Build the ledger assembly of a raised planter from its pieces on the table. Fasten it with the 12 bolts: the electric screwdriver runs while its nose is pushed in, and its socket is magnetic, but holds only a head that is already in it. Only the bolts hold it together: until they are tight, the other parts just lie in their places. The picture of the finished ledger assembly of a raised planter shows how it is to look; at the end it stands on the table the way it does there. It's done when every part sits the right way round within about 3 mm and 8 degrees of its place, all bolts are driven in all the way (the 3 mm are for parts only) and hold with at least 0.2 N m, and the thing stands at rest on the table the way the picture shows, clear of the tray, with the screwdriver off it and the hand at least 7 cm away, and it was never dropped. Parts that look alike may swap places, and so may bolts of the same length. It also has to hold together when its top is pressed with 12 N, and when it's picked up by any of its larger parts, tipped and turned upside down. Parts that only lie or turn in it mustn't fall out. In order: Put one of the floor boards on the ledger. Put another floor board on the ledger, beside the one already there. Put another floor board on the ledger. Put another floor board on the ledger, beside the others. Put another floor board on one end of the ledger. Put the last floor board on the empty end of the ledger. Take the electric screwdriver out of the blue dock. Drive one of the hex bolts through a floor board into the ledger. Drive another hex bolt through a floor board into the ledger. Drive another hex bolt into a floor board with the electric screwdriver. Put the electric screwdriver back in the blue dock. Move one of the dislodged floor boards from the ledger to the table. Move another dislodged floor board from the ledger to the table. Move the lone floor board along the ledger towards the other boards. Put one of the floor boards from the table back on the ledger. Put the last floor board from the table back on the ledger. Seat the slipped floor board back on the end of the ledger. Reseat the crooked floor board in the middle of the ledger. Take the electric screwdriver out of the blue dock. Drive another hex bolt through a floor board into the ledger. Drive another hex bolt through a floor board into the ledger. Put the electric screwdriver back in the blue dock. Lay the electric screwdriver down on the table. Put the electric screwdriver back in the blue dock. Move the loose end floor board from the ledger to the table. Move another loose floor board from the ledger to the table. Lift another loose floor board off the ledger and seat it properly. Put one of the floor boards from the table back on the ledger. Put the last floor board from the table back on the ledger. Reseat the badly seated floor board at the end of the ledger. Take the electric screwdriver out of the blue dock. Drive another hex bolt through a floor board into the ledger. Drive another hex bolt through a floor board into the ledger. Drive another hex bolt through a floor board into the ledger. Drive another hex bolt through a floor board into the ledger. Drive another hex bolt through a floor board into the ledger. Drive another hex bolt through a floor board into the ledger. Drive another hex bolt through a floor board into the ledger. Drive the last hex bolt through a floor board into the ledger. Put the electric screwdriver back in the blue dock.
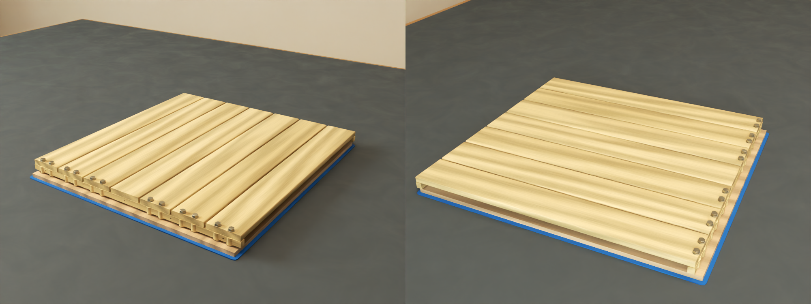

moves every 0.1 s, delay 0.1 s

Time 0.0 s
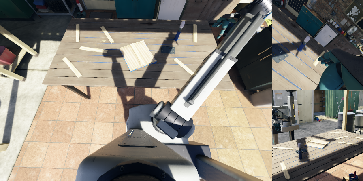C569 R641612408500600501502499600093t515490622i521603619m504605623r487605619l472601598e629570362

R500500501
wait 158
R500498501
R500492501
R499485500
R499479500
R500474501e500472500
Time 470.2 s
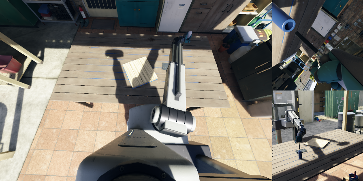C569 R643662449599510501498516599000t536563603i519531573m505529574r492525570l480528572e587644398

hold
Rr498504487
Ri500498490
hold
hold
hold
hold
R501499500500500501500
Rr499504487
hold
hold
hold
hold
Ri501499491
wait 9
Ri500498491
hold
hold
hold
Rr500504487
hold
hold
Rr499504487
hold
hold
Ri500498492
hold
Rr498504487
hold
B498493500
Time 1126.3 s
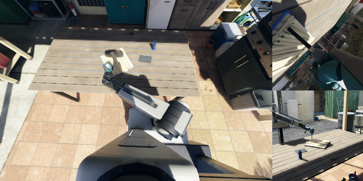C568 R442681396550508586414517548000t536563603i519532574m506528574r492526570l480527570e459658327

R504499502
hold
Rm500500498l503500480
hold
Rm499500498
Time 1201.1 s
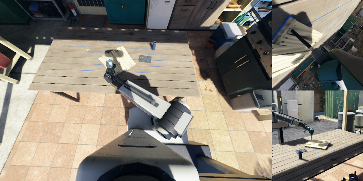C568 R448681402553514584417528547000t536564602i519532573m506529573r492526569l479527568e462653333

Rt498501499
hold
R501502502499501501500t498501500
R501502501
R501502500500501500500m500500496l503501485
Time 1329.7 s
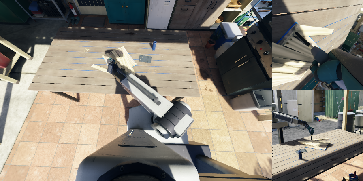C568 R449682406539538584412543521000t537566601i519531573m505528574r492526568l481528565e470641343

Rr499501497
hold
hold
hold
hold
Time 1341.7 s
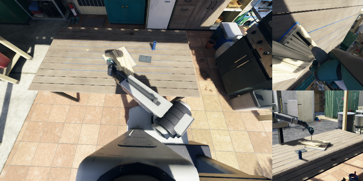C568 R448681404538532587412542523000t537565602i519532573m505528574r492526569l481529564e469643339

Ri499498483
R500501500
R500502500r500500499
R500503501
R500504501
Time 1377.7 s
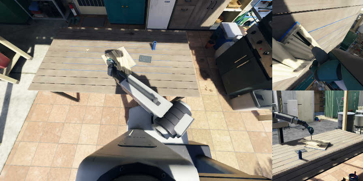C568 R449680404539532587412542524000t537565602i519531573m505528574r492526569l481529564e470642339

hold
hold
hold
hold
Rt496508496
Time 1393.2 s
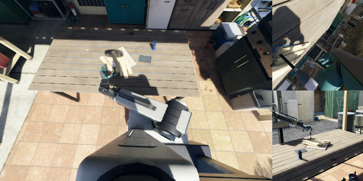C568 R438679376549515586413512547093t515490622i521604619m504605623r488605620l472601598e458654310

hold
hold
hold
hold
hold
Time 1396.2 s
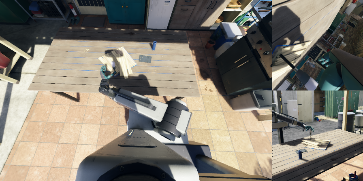C568 R438679376549515586413512547093t515490622i521604619m504605623r488605620l472601598e458654310

hold
hold
hold
hold
hold
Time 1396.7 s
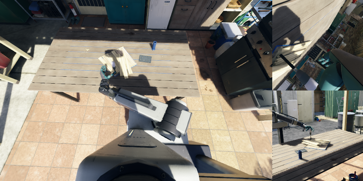C568 R438679376549515586413512547093t515490622i521604619m504605623r488605620l472601598e458654310

hold
hold
hold
hold
hold
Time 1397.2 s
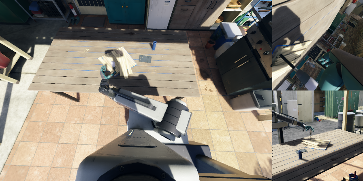C568 R438679376549515586413512547093t515490622i521604619m504605623r488605620l472601598e458654310

hold
hold
hold
hold
hold
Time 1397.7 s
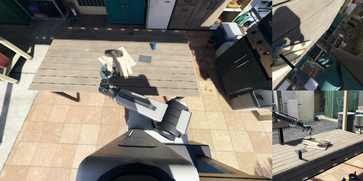C568 R438679376549515586413512547093t515490622i521604619m504605623r488605620l472601598e458654310

hold
hold
hold
hold
hold
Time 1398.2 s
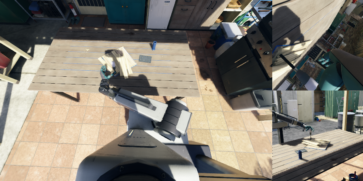C568 R438679376549515586413512547093t515490622i521604619m504605623r488605620l472601598e458654310

hold
hold
hold
hold
hold
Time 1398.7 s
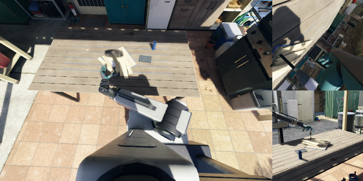C568 R438679376549515586413512547093t515490622i521604619m504605623r488605620l472601598e458654310

hold
hold
hold
R504501503
R509504507501500500500
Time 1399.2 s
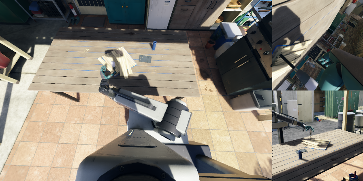C568 R438679376549515586413512547093t515490622i521604619m504605623r488605620l472601598e459654310

R512505509
R513505509
R513504513
R513502518
R514500522
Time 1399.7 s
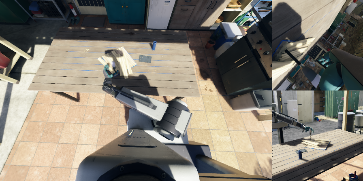C568 R445682383549514586413512547093t515490622i521604619m504605623r488605620l472601598e464657315

R514500523
R513501522
R511500519
R509499517
R510499517
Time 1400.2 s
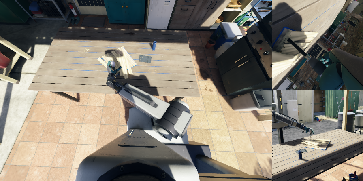C568 R451682394549514586413512548093t515490622i521604619m504605623r488605620l472601598e468657324

R509499514
R506499509
R505500507501500500500
R504500507
R503500506
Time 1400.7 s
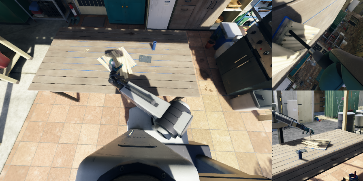C568 R454681399549513586413511548093t515490622i521604619m504605623r488605620l472601598e471657328

hold
hold
hold
hold
hold
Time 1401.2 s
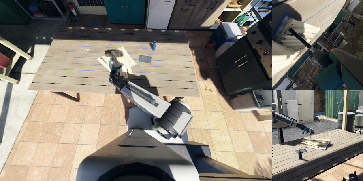C568 R454681399549513586413511548093t515490622i521604619m504605623r488605620l472601598e471657329

Rt502504501i500491502m500497500
Rt508521503i500463501m501479501r500490503l500497502
Rt514549497i499439481m501444485r501454498l501479507
Rt514558488i499441460m501432462r502430475l505445498
Rt510552480i498465456m501448454r503436451l508435474
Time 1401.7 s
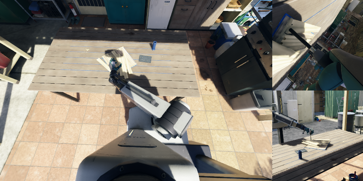C568 R454681399549513586413511548001t527533621i521544605m505552611r489561619l471577606e471657329

Rt507530483i498487470m501477465r503465454l509452462
Rt503514490i499495486r501489470l505479470
Rt501512493i499496488m500498492r501498488l502494486
Rt497509494i500497490m500499495r501499491l502497486
Rt498508495i500496489m500499494l503497485
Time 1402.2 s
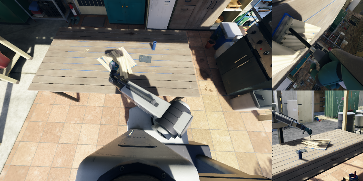C568 R454682400549514586413511548000t536559606i519535580m505529577r492526575l480531575e471657329

Rt499504497i500497489m500499494r500500491l503497485
Rt499503498i500497490m500499494r500500490l503498484
Rt499503498i500497489m500500494r500500489l503498483
Rm500500494r500500488l503498483
Ri500497489r500501488l503498482
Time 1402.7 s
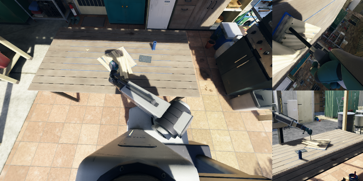C568 R454682400550513586413511548000t535562603i519533575m506528575r492526573l480531573e470657329

Rt499503499i500497489m500500494r500501487l503498481
Ri500497489l503498480
Ri500497489m500501494r500501486l503499479
Ri500497488l503499478
Rm500501494r499502485l503499477
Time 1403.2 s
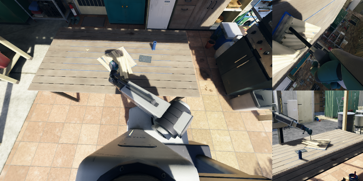C568 R454682400550513586413511549000t535563603i519532574m506528574r492526572l481530572e470657329

hold
Rl503499477
Rr500503484l503499476
Ri500497488m500501494
Rl503499475
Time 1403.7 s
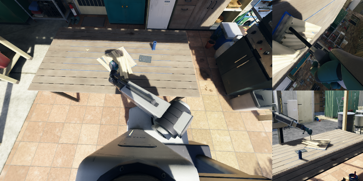C568 R454682400550513586413511549000t535563603i519532574m505529574r492526572l480530572e470657329

Rr500503483
Rl503498474
hold
Ri501497488
Rl502499475
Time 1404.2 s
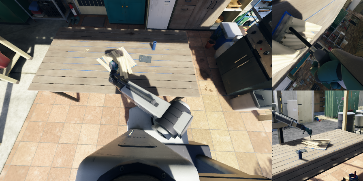C568 R454682400550513586413511549000t535563603i519532574m505529574r492526571l480529572e470657329

Rr499503482
hold
Rr499502483l502499474
Ri500497488l502499475
hold
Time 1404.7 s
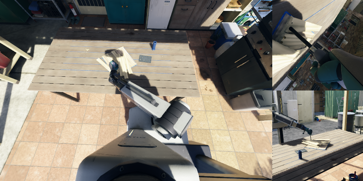C568 R454682400550513586413511549000t536563603i519531574m505529574r491525571l480529572e470657329

hold
Rr500503483
Rl503499475
hold
hold
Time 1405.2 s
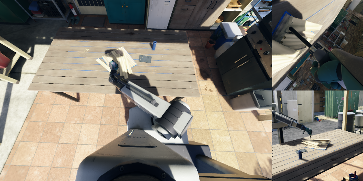C568 R454682400550513586413511549000t536563603i519531574m505529574r492525571l480529572e470657329

hold
hold
Rm500501494
hold
Rr500502482
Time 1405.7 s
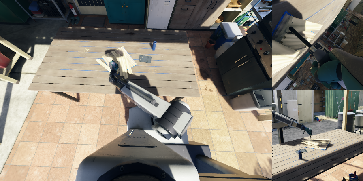C568 R454682400550513586413511549000t536563603i519531574m505529574r492525571l480529572e470657329

Ri500498488
hold
hold
hold
hold
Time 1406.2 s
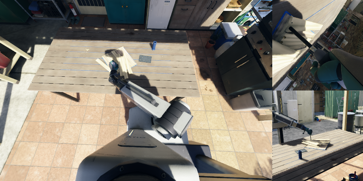C568 R454682400550513586413511549000t536563603i519531573m505529574r492525571l480529572e470657329

hold
hold
hold
hold
hold
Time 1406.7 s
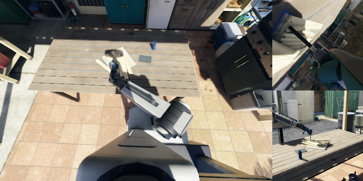C568 R454681399550513586413511548000t536563603i519531573m505529573r492525571l480529572e470657329

hold
Ri501499490l502499475
Rm500501497
R501500501
R502500501500500499500l502499475
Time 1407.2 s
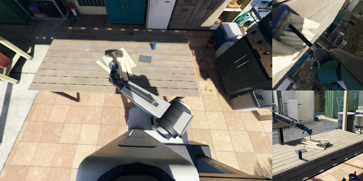C568 R454681399549514586413511548000t536563603i519531572m506529572r492525570l480528571e471657329

Rm500500498
Ri501499491
Rr499503484
Rm500500498
hold
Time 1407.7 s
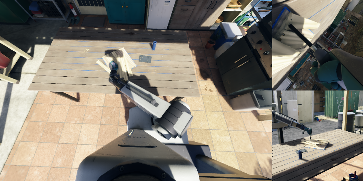C568 R454681399549514586413511548000t536563603i519531573m506529573r492525570l480528571e471657329

Ri501499492m500500499
hold
hold
hold
Rm500500499r499503485
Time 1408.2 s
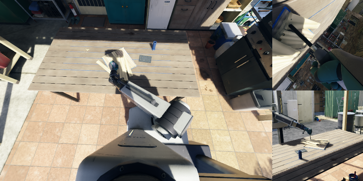C568 R454681399549514586413511548000t536563603i519531573m506529573r492525570l480527571e471657329

hold
Rm500501500
Ri501499492
hold
Ri501499493
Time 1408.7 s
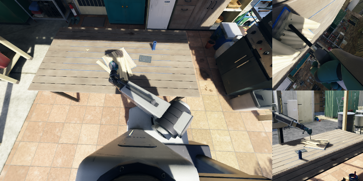C568 R454681399549514586413511548000t536563603i519531573m506529574r492525570l480527571e471657329

hold
hold
hold
Rr500504486
Rm500499500
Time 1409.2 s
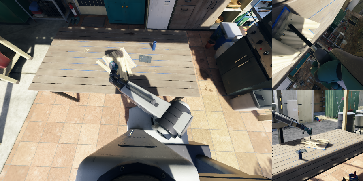C568 R454681399549514586413511548000t536563603i519531573m506529574r492525570l480527571e471657329

hold
hold
hold
Rr499504486
Ri501499494m500500499l503500475
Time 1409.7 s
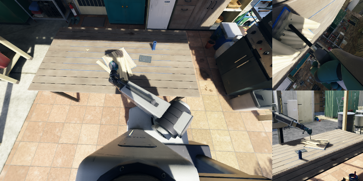C568 R454681399549514586413511548000t536563603i519531573m506529574r492525570l480527571e471657329

hold
hold
hold
Rr499503485
hold
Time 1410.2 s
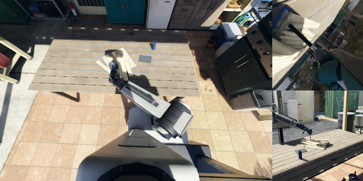C568 R454681399549514586413511548000t536563603i519532573m506529574r492526570l480528571e471657329

hold
hold
hold
hold
Rl502500475
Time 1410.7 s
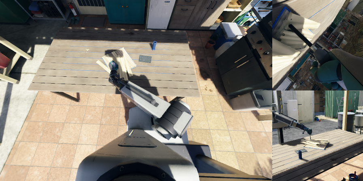C568 R454681399549514586413511548000t536563603i519532573m506529574r492526570l480528571e471657329

hold
hold
hold
hold
Rm500501499l503500475
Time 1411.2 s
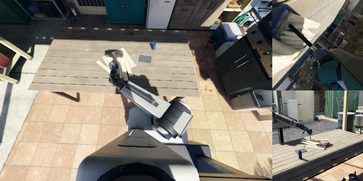C568 R454681399549514586413511548000t536563603i519532573m506529574r491526570l479527571e471657329

hold
hold
hold
Ri500498494m500500499
hold
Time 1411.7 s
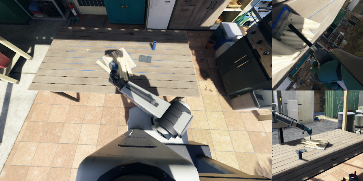C568 R454681399549514586413511548000t536563603i519532573m506529574r491526570l480528571e471657329

hold
Ri501498495
hold
Rm500499500
Rr500504485
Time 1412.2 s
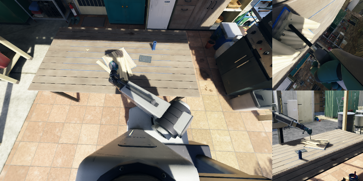C568 R454681399549514586413511548000t536563603i519531574m506529574r491526570l480527571e471657329

hold
hold
Rm500500499
hold
hold
hold
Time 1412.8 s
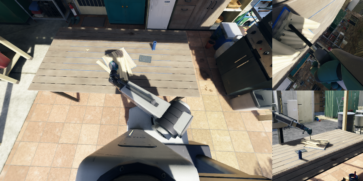C568 R454681399549514586413511548000t536563603i519531574m506529574r492526570l480527571e471657329

hold
Ri500499494
hold
hold
hold
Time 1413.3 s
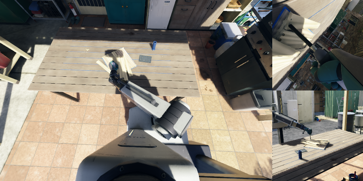C568 R454681399549514586413511548000t536563603i519531573m506529574r492526570l480527571e471657329

hold
Ri501499495
Rr499503484
hold
hold
